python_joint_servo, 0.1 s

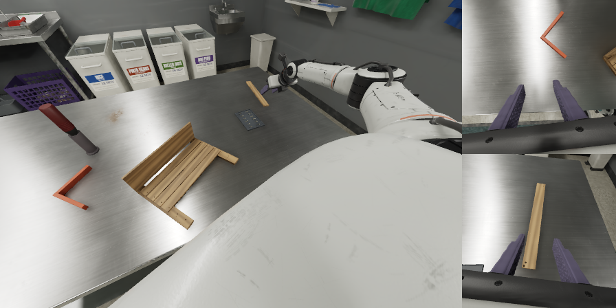R joints 72 67 -86 47 91 -32 4, 619 -709 71, 65 -27 -71, -38 -92 0, 56. L joints 92 57 -67 94 87 -104 26, 514 329 255, 20 -4 -98, -17 -98 0, 56. Torso joints 303. Base. Head -39 51. Camera 129 -48 506, 49 -40 -78, -63 -77 0
right.servo_j([1.264, 1.161, -1.506, 0.816, 1.580, -0.550, 0.067])
right.gripper.move(0.056)
left.servo_j([1.613, 0.992, -1.175, 1.637, 1.526, -1.813, 0.457])
left.gripper.move(0.056)
torso.move(0.303)
base.move(0.000, 0.000, 0.000)
head.move(-0.684, 0.887)

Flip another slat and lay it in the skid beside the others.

right.servo_j([1.259, 1.169, -1.509, 0.831, 1.571, -0.543, 0.083])
right.gripper.move(0.050)
